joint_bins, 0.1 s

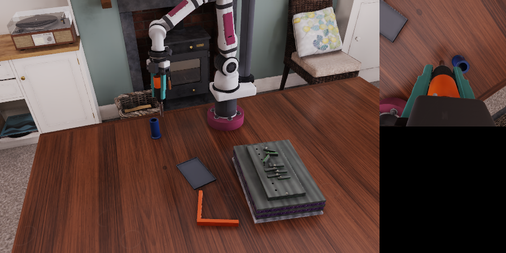R joints 81 -1 121 -8 62 -59, 76 -307 1000, 14 -12 -98, -69 -72 -1, 30. Camera 1127 -416 1604, -79 17 -59, 25 97 -5

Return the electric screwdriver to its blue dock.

136 132 128 130 122 134 0
